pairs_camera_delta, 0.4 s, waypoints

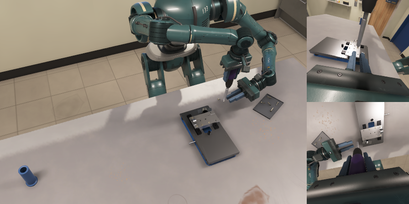R 324 -105 1169, -2 61 79, -93 27 -24, 35. L 358 -16 1293, -88 46 -4, -39 -68 63, 13. Base. Camera 1091, 0 -66 -75

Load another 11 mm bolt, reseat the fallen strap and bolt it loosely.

R: position x=-80 y=+16 z=-27 rotation rx=-0.7 ry=+0.3 rz=+0.3 grip=-35 | L: position x=-50 y=+7 z=+8 rotation rx=+5.0 ry=+27.7 rz=-20.1 | base forward=+0 left=+0 turn_left=+0.0
